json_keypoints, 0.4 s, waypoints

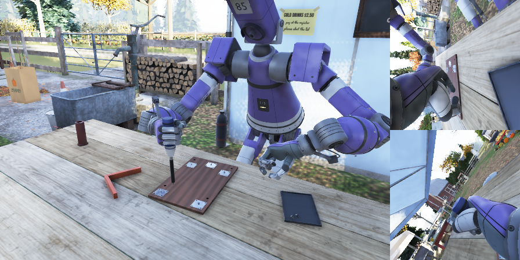R 605 1 224, -26 96 7, 97 26 0, 0, tips 34 65 102, 20 38 68, 6 37 68, -9 33 62. L 474 190 77, 67 -31 -67, 49 87 8, 4, tips 18 -33 107, 18 -61 108, 6 -43 74, -10 -40 66. Base. Camera 1186 430 498, -77 -54 -35, -58 82 0
{"right": {"points": [635.9, -115.2, 216.5, 595.6, -2.1, 224.4, 614.9, 3.1, 224.5], "thumb": [34.3, 64.9, 102.0], "index": [19.7, 37.7, 68.2], "middle": [5.6, 36.7, 67.8], "ring": [-9.4, 33.4, 62.1]}, "left": {"points": [393.7, 227.9, 157.5, 480.5, 200.8, 78.2, 468.5, 179.6, 76.2], "thumb": [17.8, -32.8, 106.5], "index": [18.0, -61.4, 108.0], "middle": [6.0, -43.2, 74.4], "ring": [-10.1, -40.2, 65.9]}, "base": [0.0, 0.0, 0.000]}

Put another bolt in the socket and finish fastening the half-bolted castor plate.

{"right": {"points": [644.3, -128.6, 198.0, 604.8, -15.1, 204.4, 624.2, -10.1, 204.5], "thumb": [32.8, 68.7, 99.4], "index": [21.7, 44.7, 57.2], "middle": [6.0, 43.7, 57.8], "ring": [-9.9, 44.3, 54.0]}, "left": {"points": [402.5, 190.9, 172.4, 477.6, 211.9, 80.4, 477.5, 187.6, 78.0], "thumb": [17.8, -32.7, 106.6], "index": [18.5, -61.2, 108.1], "middle": [5.9, -43.2, 74.5], "ring": [-10.1, -40.4, 65.1]}, "base": [-0.1, -0.2, 0.000]}
